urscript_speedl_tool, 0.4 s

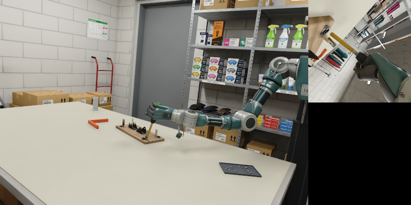R -9 249 1192, -66 -18 73, -74 3 -67, 0, tips 35 64 103, 20 38 68, 6 37 68, -9 33 63, -22 31 60. Base. Camera 420, 2 18 98, 100 -9 0

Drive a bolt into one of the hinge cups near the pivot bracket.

speedl(in_tool([0.000, 0.000, 0.000, 0.00, 0.00, 0.00]), a=5)
rq_move(255)
set_thumb([0.000, 0.000, 0.000])
set_index([0.000, 0.000, 0.000])
set_middle([-0.004, 0.000, 0.000])
set_ring([-0.002, -0.002, -0.003])
set_little([0.000, 0.000, 0.000])
set_base([0.000, 0.000, 0.000])
